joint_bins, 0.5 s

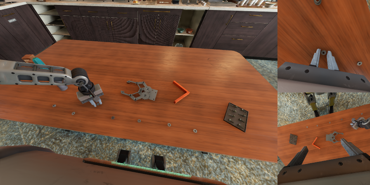R joints 127 19 -76 86 -53 114 -100, 337 -52 1238, -1 0 -100, 0 100 0, 110. L joints 92 63 -124 112 -103 60 -87, 366 295 777, 0 0 -100, -64 77 0, 23. Torso joints 386. Base. Head 8 52. Camera 114 10 1252, 61 9 -79, 14 -99 0

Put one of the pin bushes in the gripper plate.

128 128 128 128 128 128 128 255 128 128 128 128 128 128 128 0 128 128 128 128 128 128
